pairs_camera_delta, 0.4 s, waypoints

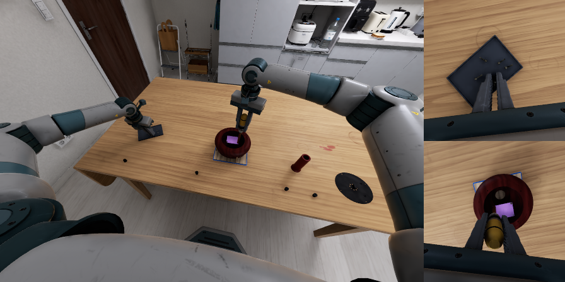R 141 -66 669, -1 63 78, -85 -41 33, 29. L -371 -47 866, 6 41 91, 98 17 -14, 10. Base. Camera 1425, 0 -63 -78

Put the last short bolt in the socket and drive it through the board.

R: position x=-1 y=+0 z=+1 rotation rx=-0.1 ry=-0.1 rz=+0.1 grip=-10 | L: position x=+0 y=+1 z=+1 rotation rx=+0.1 ry=-0.1 rz=+0.0 grip=+1 | base forward=+0 left=+0 turn_left=+0.0
